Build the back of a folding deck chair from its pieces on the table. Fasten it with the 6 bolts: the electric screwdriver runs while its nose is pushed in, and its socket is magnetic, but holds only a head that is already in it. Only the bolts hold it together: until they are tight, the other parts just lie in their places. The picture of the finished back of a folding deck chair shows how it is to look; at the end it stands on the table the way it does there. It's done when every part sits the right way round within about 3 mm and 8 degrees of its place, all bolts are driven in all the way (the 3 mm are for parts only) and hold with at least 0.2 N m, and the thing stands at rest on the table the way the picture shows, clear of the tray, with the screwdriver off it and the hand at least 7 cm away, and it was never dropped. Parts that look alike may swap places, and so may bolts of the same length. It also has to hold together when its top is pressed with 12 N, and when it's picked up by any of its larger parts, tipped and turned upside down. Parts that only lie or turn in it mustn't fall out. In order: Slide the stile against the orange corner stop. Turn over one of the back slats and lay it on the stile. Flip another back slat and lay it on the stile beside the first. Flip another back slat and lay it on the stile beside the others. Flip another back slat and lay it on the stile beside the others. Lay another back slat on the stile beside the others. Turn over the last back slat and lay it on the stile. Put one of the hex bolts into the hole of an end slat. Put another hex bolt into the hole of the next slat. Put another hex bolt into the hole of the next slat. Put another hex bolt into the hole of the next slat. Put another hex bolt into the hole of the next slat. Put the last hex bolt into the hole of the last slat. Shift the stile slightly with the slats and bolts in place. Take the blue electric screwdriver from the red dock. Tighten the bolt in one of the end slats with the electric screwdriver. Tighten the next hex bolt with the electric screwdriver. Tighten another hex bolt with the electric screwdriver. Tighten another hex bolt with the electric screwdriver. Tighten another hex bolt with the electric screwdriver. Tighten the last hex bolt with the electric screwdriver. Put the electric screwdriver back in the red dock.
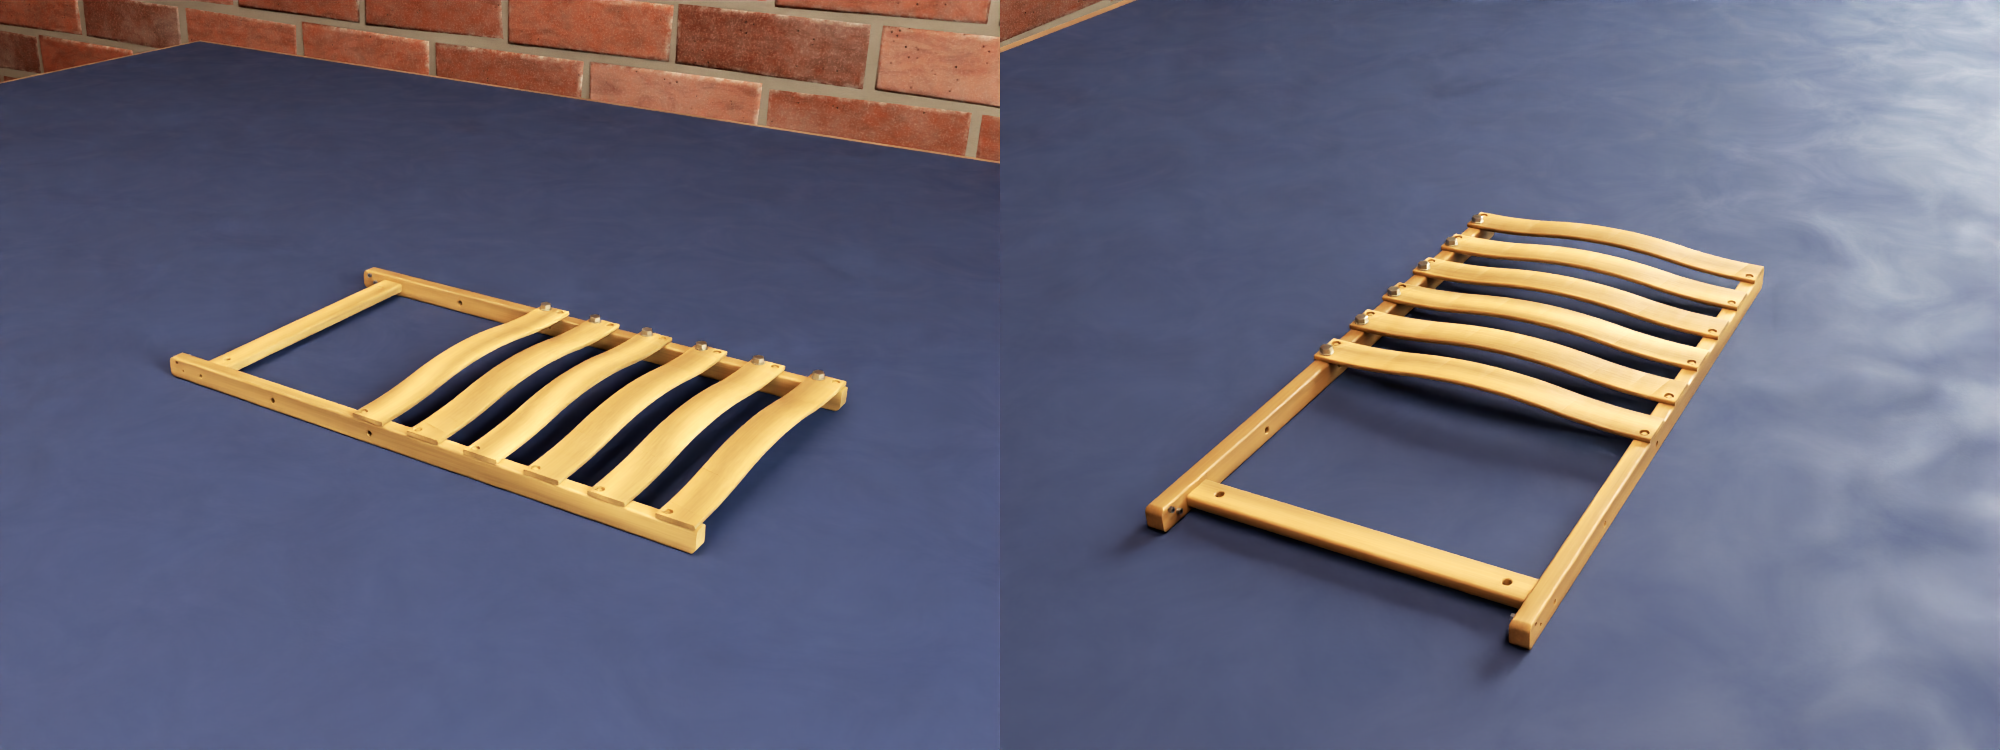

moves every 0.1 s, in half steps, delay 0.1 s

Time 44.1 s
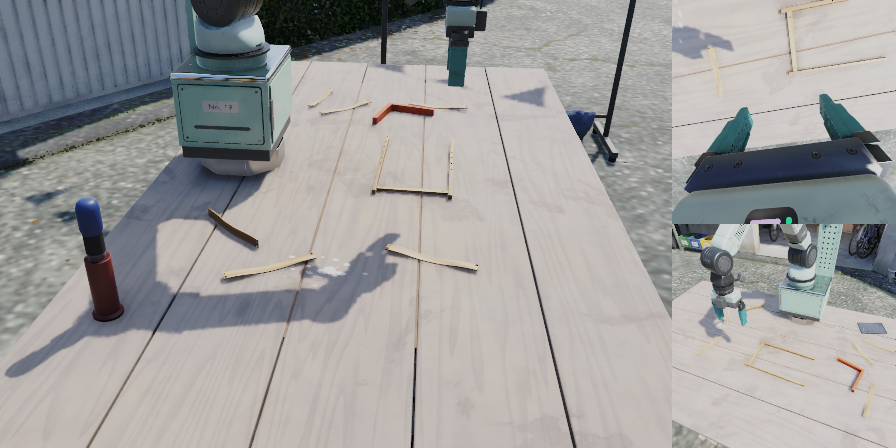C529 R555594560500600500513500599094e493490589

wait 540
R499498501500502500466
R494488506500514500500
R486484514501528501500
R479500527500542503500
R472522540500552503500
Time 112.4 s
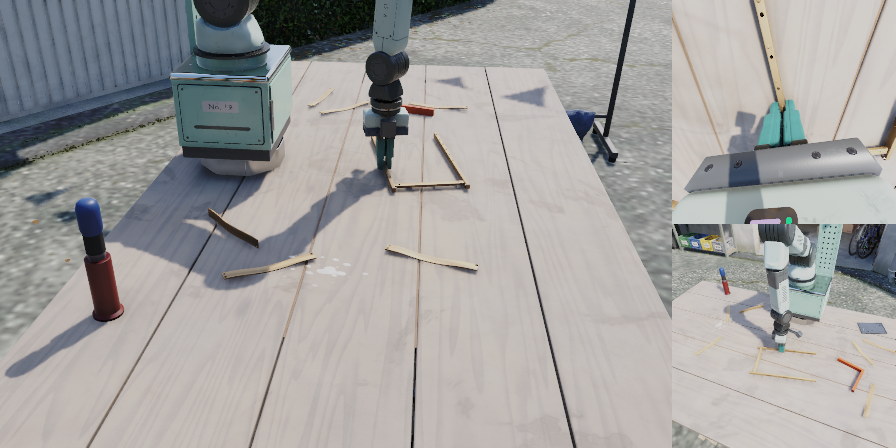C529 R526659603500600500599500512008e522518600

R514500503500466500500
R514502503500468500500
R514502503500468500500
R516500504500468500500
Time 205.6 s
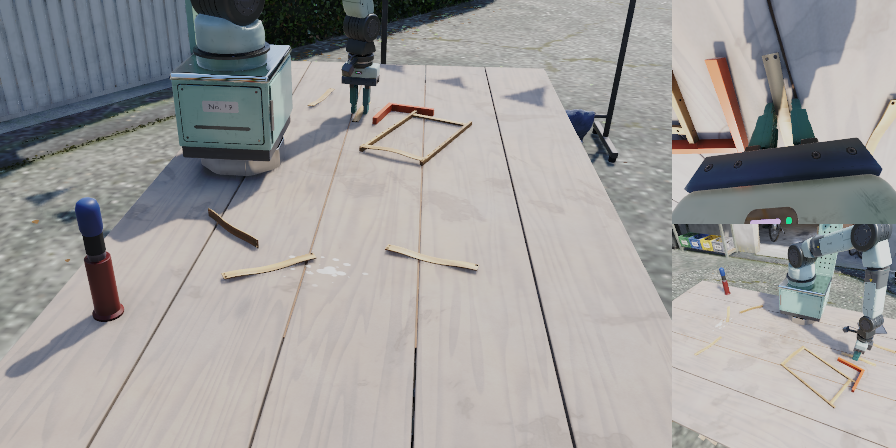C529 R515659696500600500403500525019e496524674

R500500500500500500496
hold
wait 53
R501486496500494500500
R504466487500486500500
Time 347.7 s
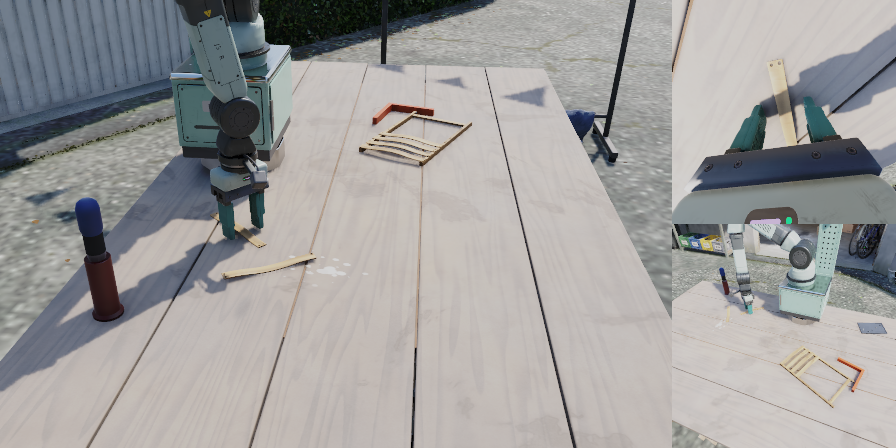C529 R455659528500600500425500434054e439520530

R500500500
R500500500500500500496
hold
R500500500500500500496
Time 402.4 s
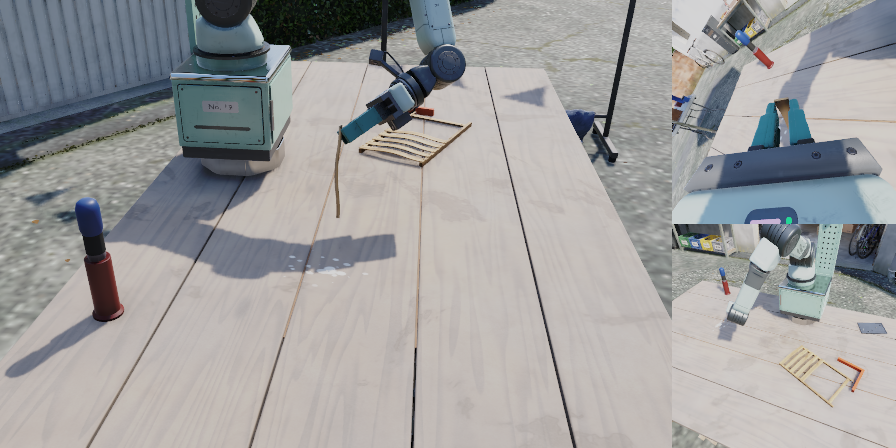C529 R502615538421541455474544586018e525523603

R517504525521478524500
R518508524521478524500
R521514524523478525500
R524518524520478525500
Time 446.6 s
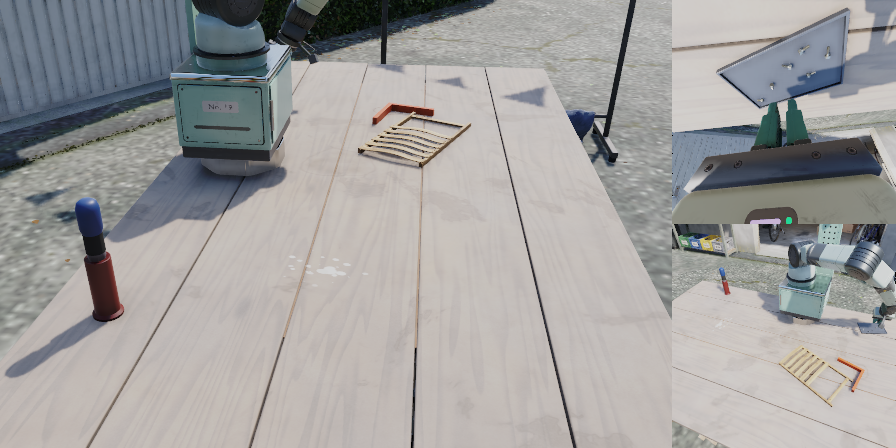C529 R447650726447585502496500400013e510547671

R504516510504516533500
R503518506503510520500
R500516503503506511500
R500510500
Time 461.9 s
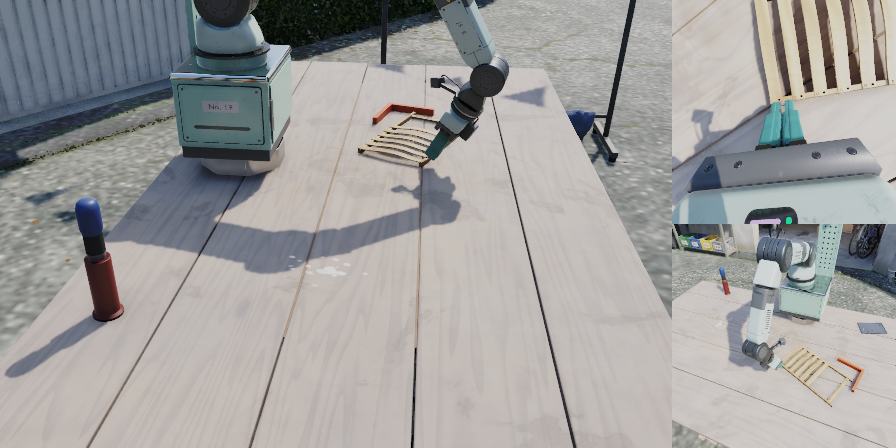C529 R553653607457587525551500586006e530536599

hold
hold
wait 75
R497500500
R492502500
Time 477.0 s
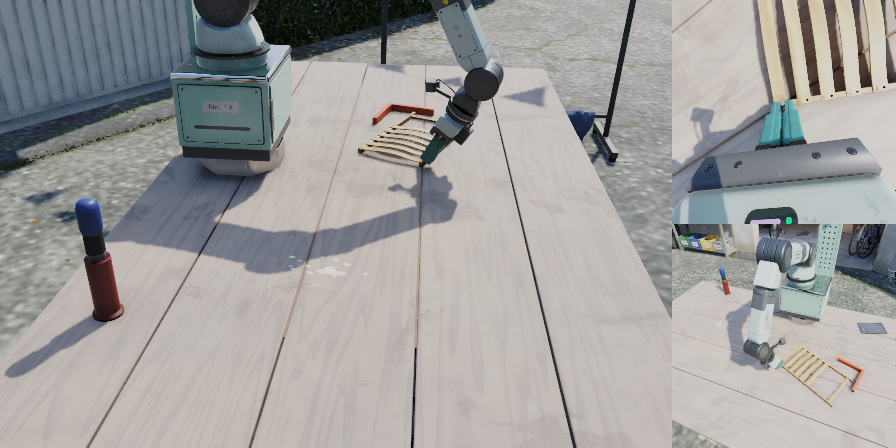C529 R550655606458587525551500586006e530537599

R501502501
R501502501
hold
hold
R500502500
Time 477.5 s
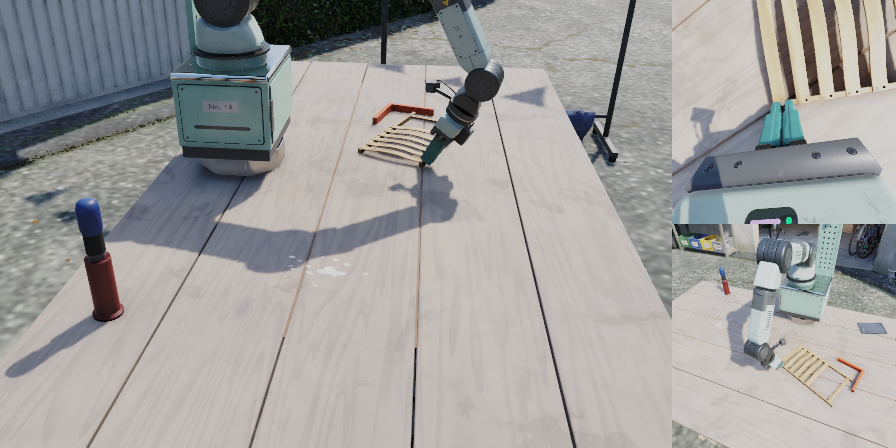C529 R551656606458587525551500586006e530537599

R499502499
R497502497
hold
R499500501
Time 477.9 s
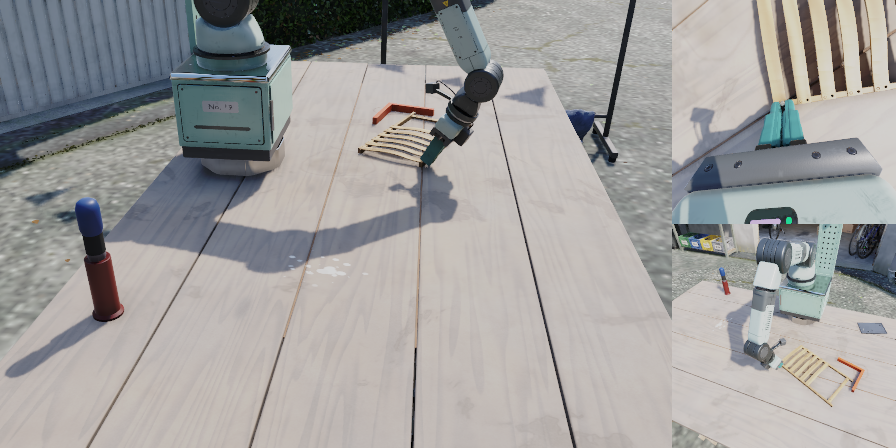C529 R550656606458587525551500586006e530537599

R501502504
hold
hold
R499500499
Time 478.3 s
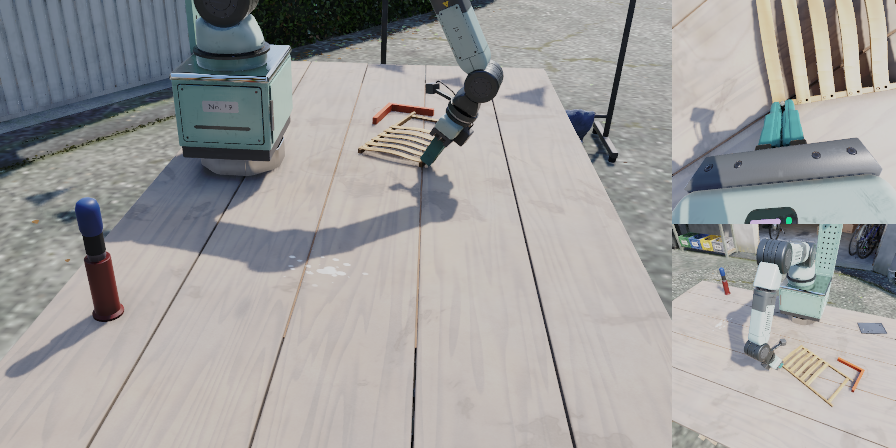C529 R551656607458587525551500586006e530537599

R497502497
hold
hold
R499502501
hold
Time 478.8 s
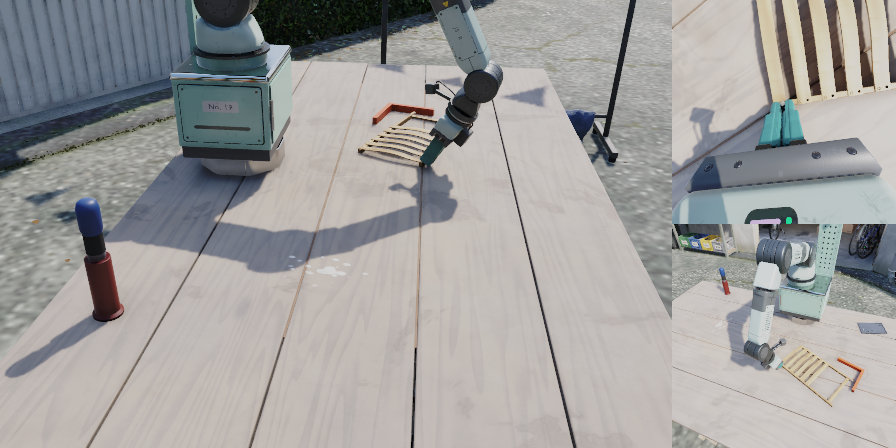C529 R550657607458587525551500586006e530537599

hold
hold
hold
Re499502490
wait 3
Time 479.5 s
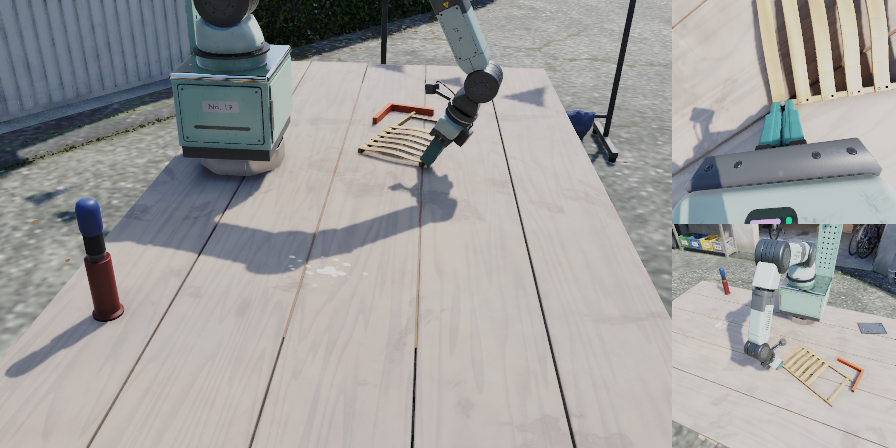C529 R550657607458587525551500586006e530537598

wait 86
R500502500500502500505
hold
hold
hold
R500500500
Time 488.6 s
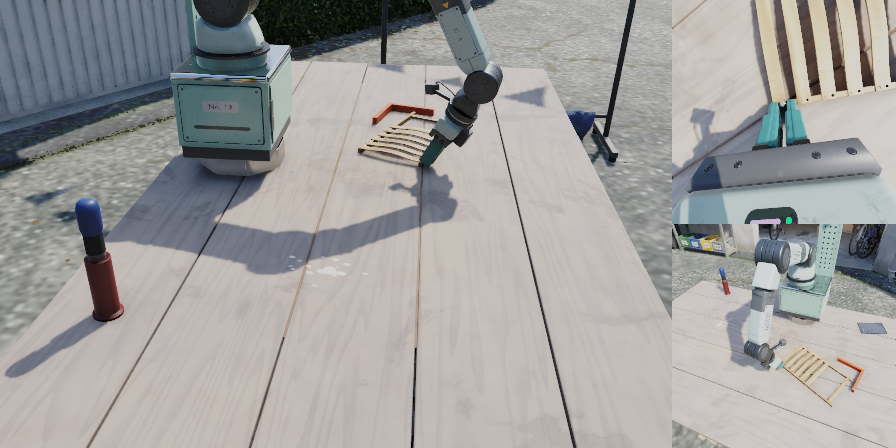C529 R550657607458587525552500586011e530538598

R500488503500496497500
R499468504499490493500
R487458524499482484500
R468466550498474479505
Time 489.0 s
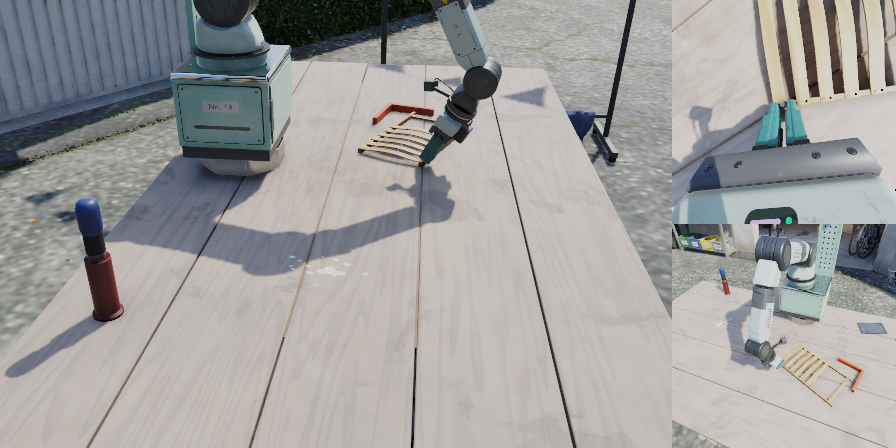C529 R550654607459588524549499587011e529534599

R451476570498466476500
R441482579500464475500
R437486587501464476497
R437490589501464479500
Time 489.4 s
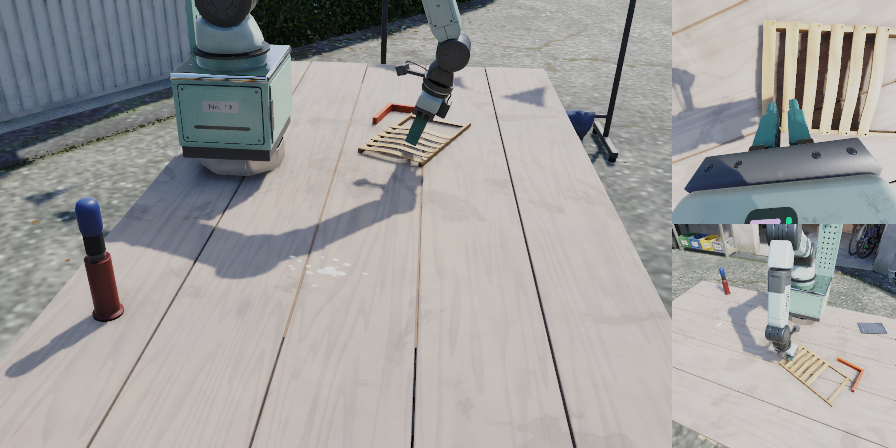C529 R541648620470594515528493596016e523519607

R434492592501462482500
R434492587503464483500
R434492584503464483500
R432494588504464484500
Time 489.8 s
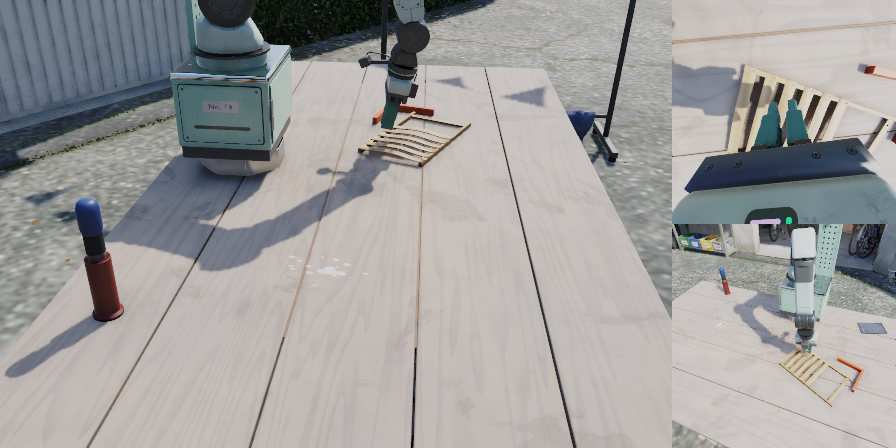C529 R528646638481598510500490599013e517511620

R434496587506464486500
R432496588507464487500
R430498588508464489500
R430498585508464489500
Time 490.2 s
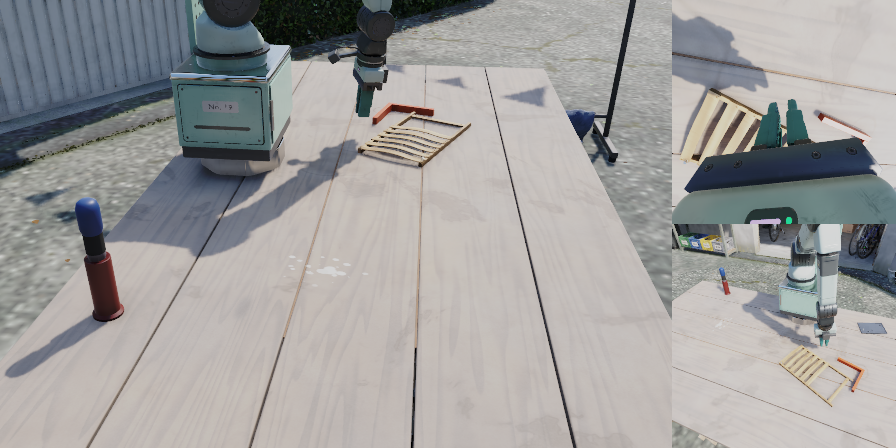C529 R513645657489599510473488596013e511508635

R428498584511462489500
R425494587514462489500
R423494587514462489500
R424496585514462489500
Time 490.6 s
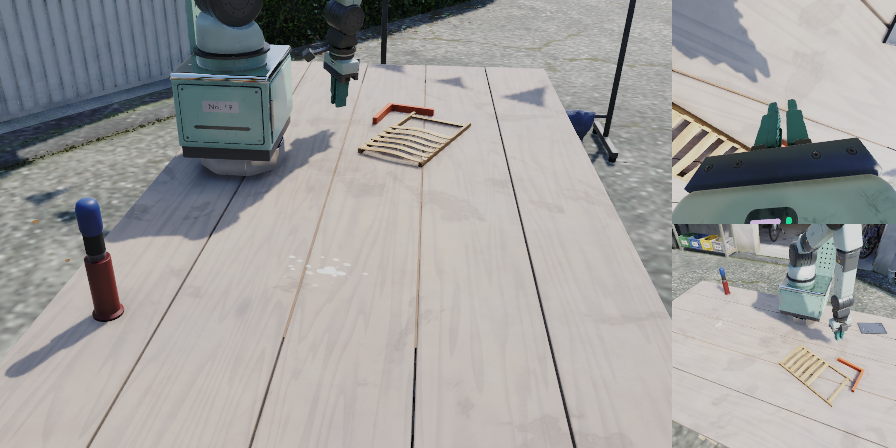C529 R498645674494599515447484584013e503507649

R425498584517462489500
R425500578518462490500
R424500580520462489500
R430500582523464489500
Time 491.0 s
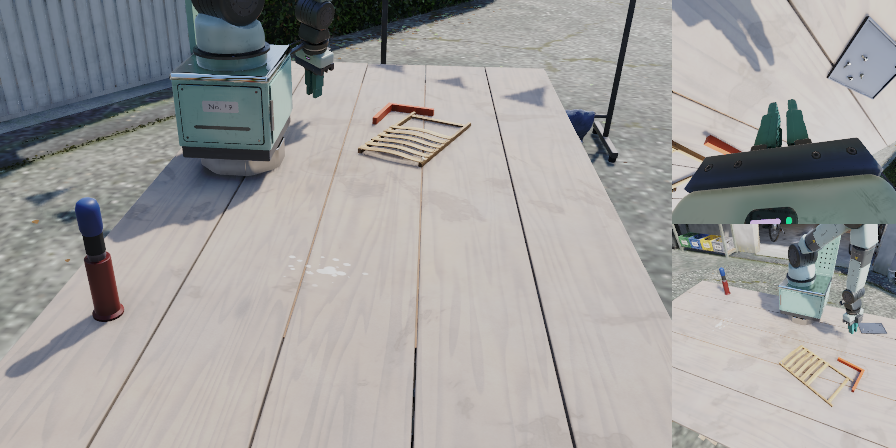C529 R482644692497597525425481563013e492508663

R430498585524464487500
R428498589527462487500
R425502587528462486500
R423506589531462483500
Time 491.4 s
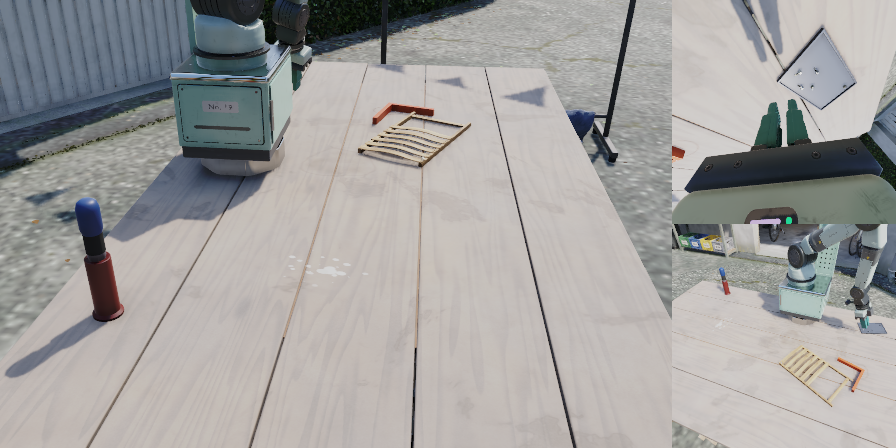C529 R467644710497591540409480538013e483511673

R423510587534462480500
R423512584537462480500
R431516572535464481500
R445524555532470481500
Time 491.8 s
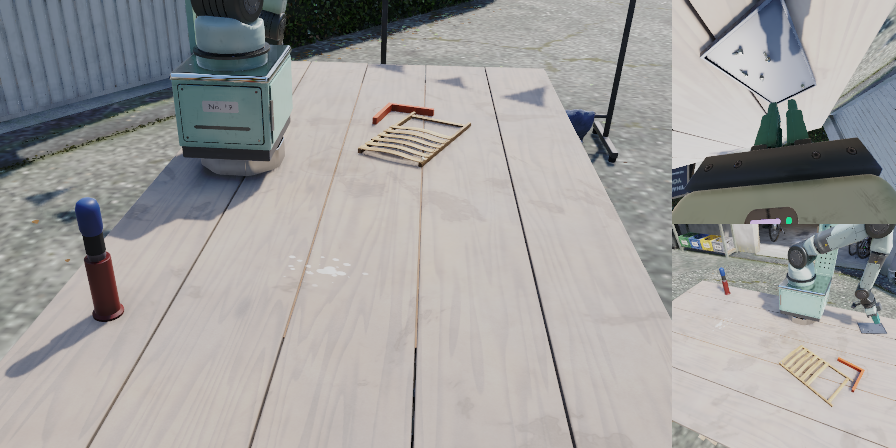C529 R450646728494580560401488507013e471520685

R465530536524478484500
R483532514516486490500
R496524504508494494500
R500514500503498497500
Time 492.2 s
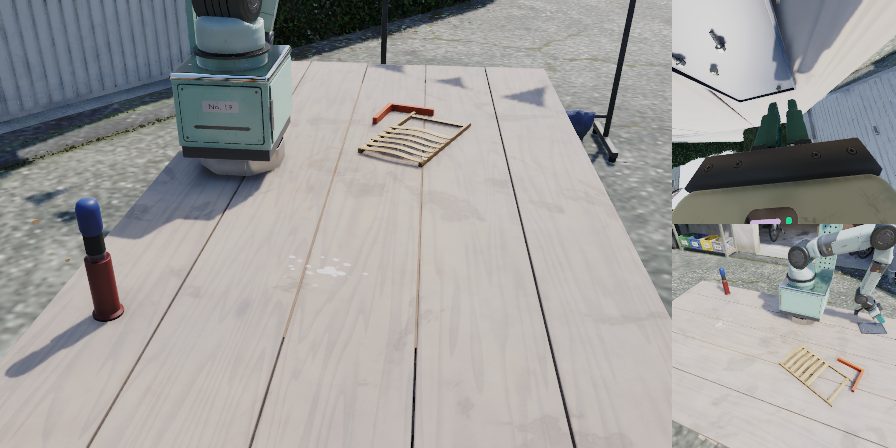C529 R442652736491569572401499488013e465531693

hold
hold
hold
hold
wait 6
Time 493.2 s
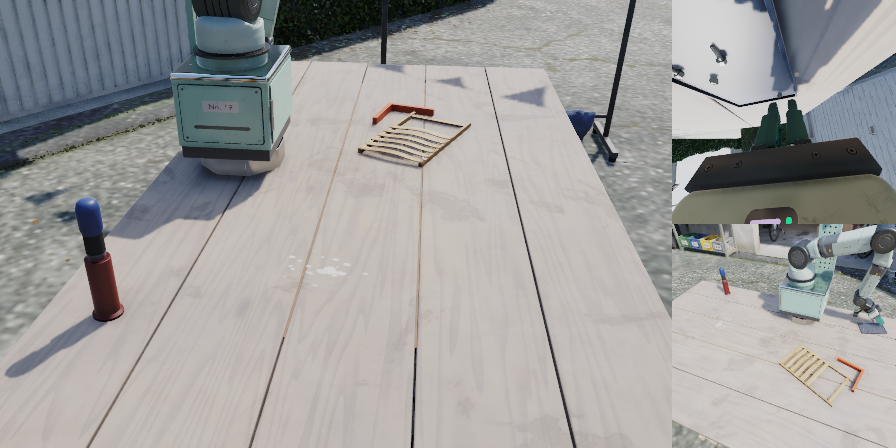C529 R442653736491568572401500487013e465533693

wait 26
R500502500
R503508500
R503512500
R503510500
R501508501
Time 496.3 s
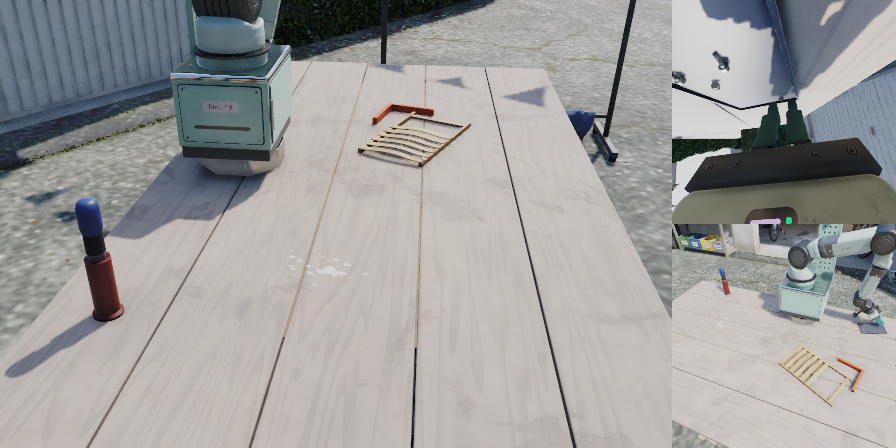C529 R442655736491568572401500487013e465535694

R501508501
R501508501
R501506501
hold
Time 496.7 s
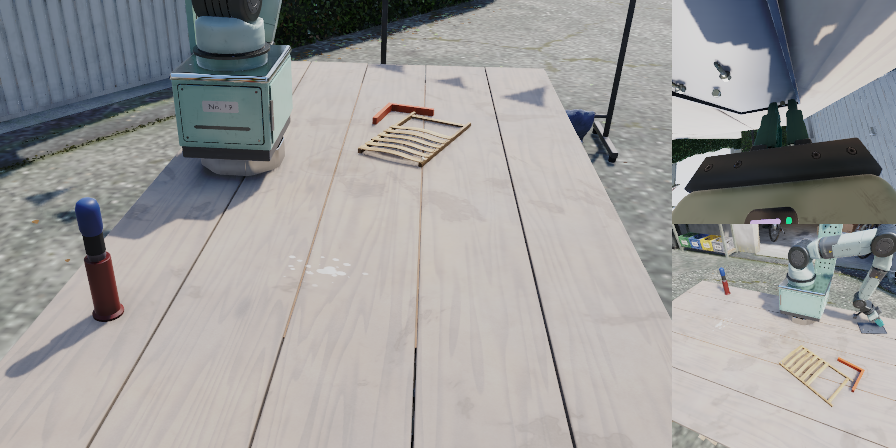C529 R443656736491568572401500487013e466537694

R500500500
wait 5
R500500500500500500497
hold
R500500500500500500497
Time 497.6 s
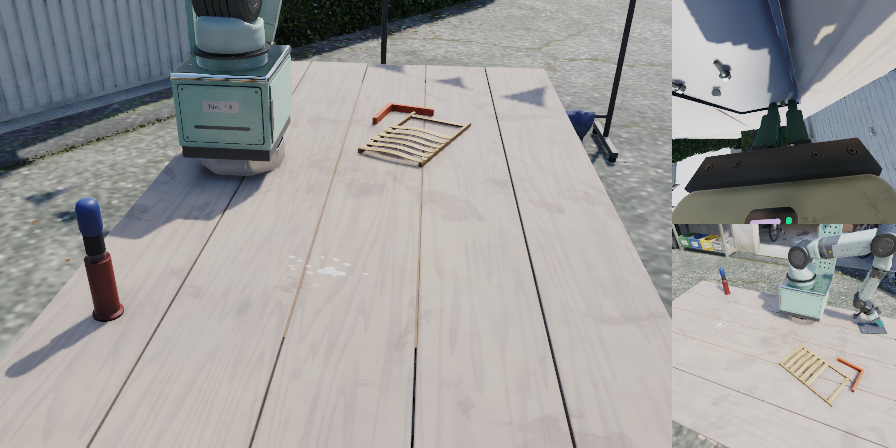C529 R443656736491568572401500487013e466537694

R500500500500500500497
hold
R500500500500500500497
hold
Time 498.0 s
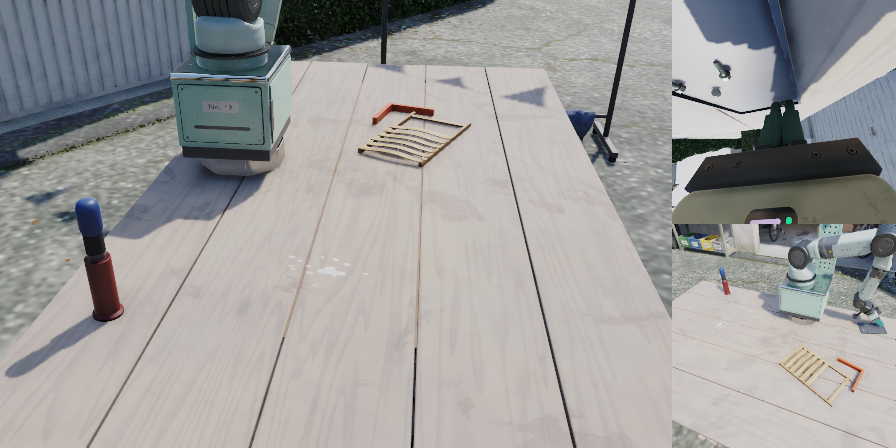C529 R443656736491568572401500487006e466537694

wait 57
R503492497499502501500
R507474493493504504500
R521462482484510510500
R545462455473520518500
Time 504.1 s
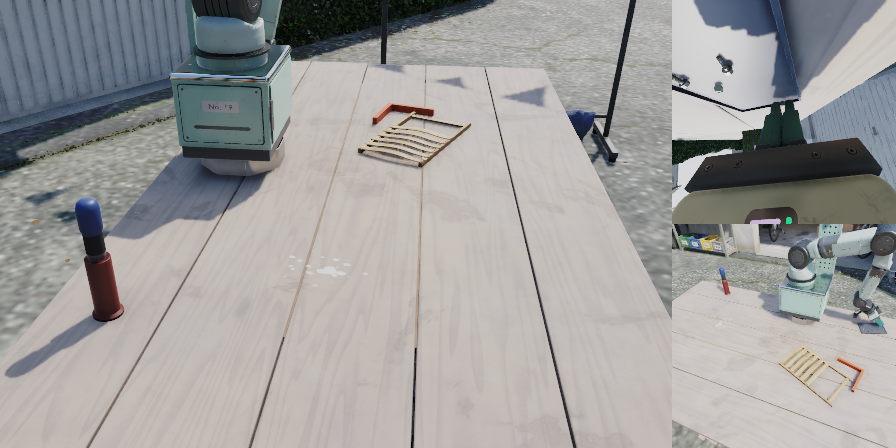C529 R443654736491570571401499489006e466534693

R569472430468528524500
R580480416466532526500
R584486412466534526500
R583490413469534526500
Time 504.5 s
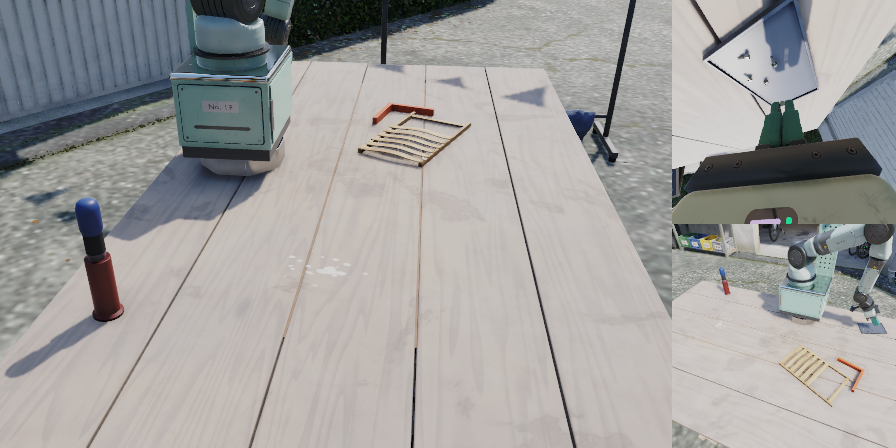C529 R456648723491582557402483509006e479521682

R583494413472534523500
R577498411473536521500
R576498409475538520500
R575496413476536518500
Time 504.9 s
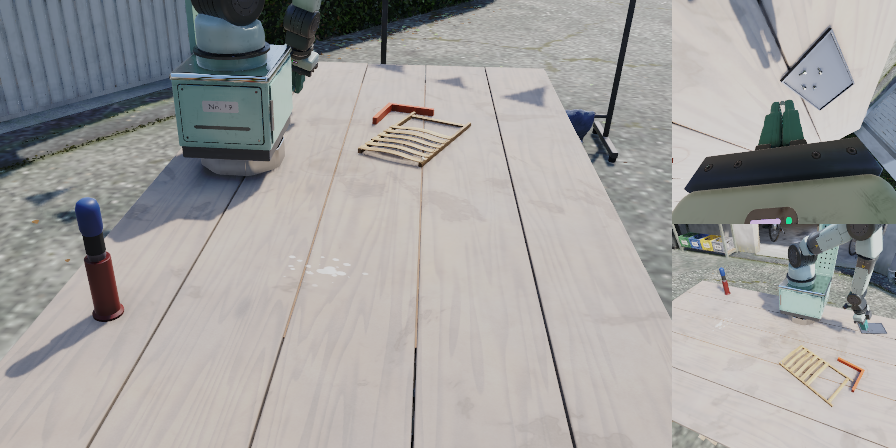C529 R473646705489590541412472538006e496515666

R580496413476538518500
R583500416477540517500
R583502419480538517500
R585502418480538517500
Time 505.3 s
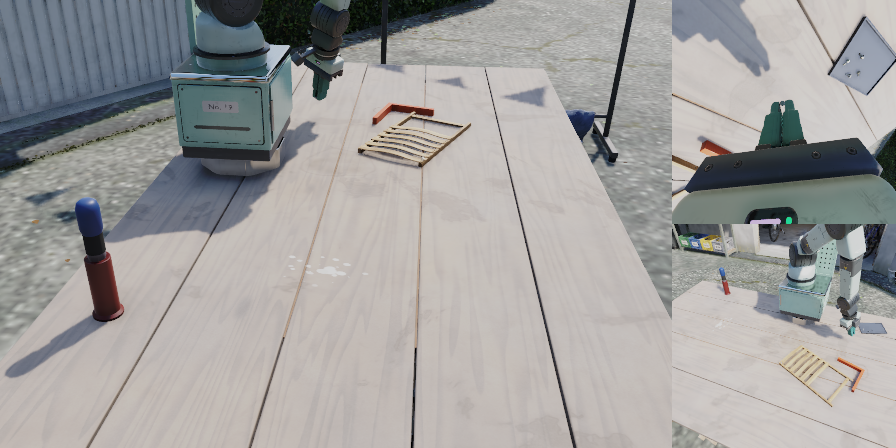C529 R490646687486595529430470565006e508512648

R584500415480540517500
R579498415482540516500
R577498413483540514500
R576500415486540514500
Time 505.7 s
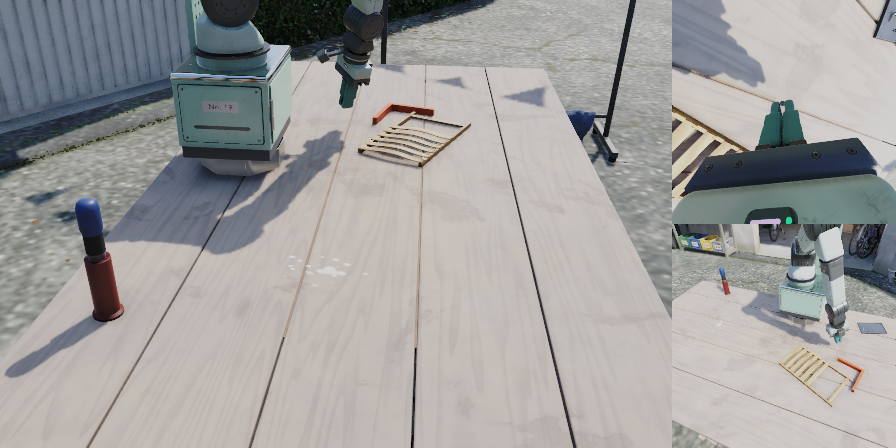C529 R507645669482596521456473586006e516512630

R576502415486540514500
R573502415486538514500
R575502416487538516500
R579502415489540517500
